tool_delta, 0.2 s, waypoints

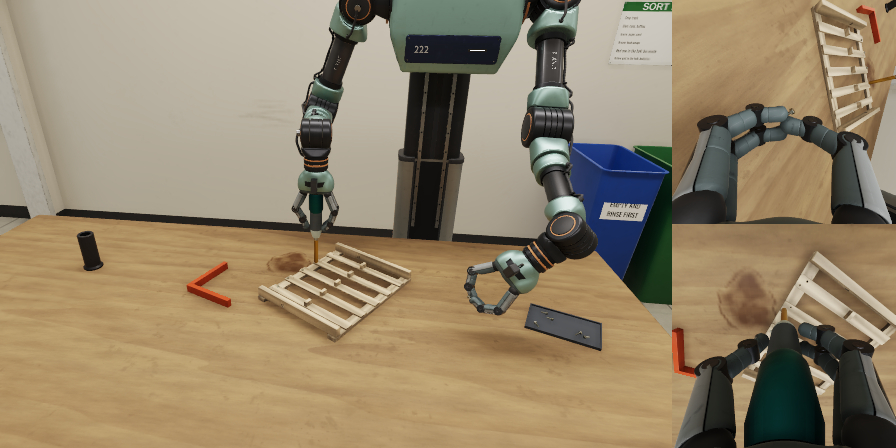R -47 474 999, -1 100 -2, 100 1 -9, 32, tips 0 -25 146, 12 24 146, -12 23 146. L 290 532 748, -70 71 9, -45 -53 72, 0, tips 0 5 128, 12 -5 129, -12 -4 130. Base. Camera 605, 0 43 90, 100 -1 0

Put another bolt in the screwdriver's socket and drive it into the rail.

R502499506500502500501t500501500i500500500m500501501 L500500501500500500501t500499499i500501500m500502499 B500500500
